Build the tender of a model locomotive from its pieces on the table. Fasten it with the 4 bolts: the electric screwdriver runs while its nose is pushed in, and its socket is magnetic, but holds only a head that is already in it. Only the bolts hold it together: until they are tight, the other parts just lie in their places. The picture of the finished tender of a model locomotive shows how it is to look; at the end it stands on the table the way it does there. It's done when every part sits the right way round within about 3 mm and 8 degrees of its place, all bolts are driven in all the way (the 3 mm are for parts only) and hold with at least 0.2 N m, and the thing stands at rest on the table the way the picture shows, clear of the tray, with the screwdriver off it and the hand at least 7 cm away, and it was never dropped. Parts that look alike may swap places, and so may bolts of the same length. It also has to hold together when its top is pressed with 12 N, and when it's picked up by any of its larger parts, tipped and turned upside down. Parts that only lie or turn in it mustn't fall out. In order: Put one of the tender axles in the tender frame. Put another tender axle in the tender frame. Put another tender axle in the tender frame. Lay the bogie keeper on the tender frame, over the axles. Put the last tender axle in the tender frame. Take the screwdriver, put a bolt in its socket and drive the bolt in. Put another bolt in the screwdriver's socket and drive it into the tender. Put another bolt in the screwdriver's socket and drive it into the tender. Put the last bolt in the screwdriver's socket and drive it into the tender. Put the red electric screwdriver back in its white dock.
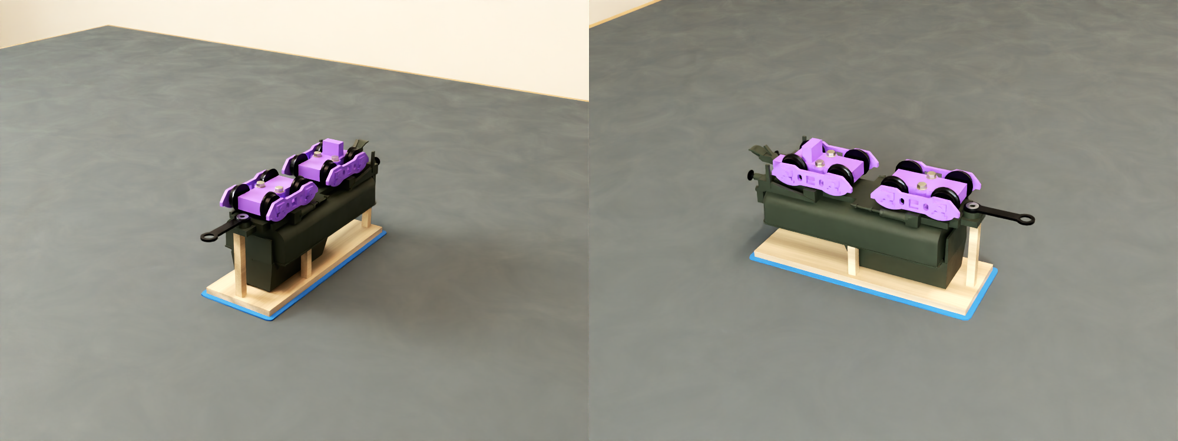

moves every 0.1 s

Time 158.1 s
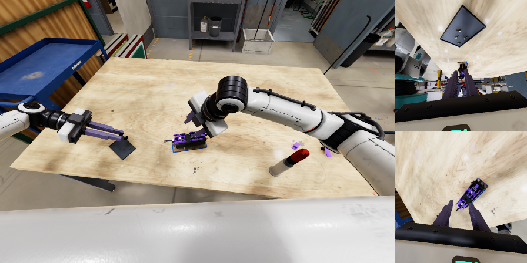C556 R493609326463588530555546430049e591569293 L420620323585552501492510599019e372555254 E498556

R500490496509488507500 L552488502501511491500
R500490496509488507500 L551488502501512491500
R499490495510487507500 L551488501500512491500
R499491495510488507500 L552488501500511491500
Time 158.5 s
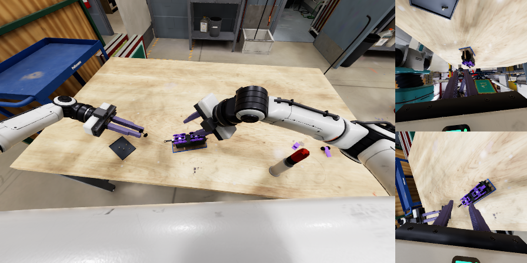C556 R493604323446577534560563452049e601570287 L446614324591539484514508599019e379561264 E498556

R499491496509489507500 L552489501501511491500
R500493496507491506500 L552489500501511491500
R500495497505493504500 L551489500500511491500e534518524
R500497498503496503500 L549489500500511492500
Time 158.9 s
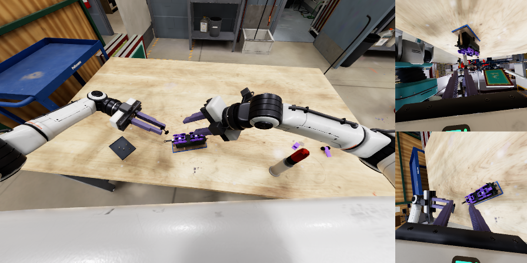C556 R493601322436569534560573467049e608569282 L466610324591528470529505595019e392568275 E498556

L548490500501511492500
R500500500 L540491500501509493500
L528494500500506495500
L515496501
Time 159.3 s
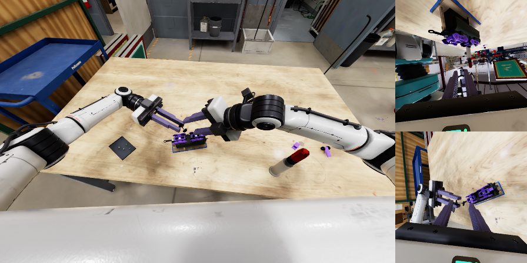C556 R492600322434567534559574469049e609569281 L484606324588519457544501590019e407572284 E498556

L506498500
L501499500500500500500
hold
hold
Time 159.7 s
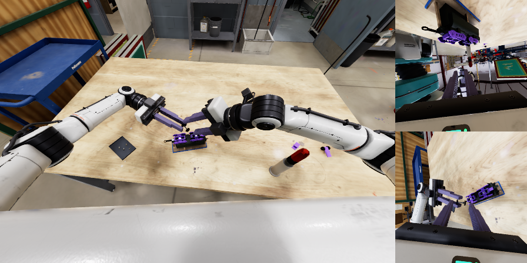C556 R492600322434567534559574469049e609569281 L487605324588517456545500589019e408572285 E498556

hold
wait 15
R498501501
R496503501499499500500
R494506502499498501500
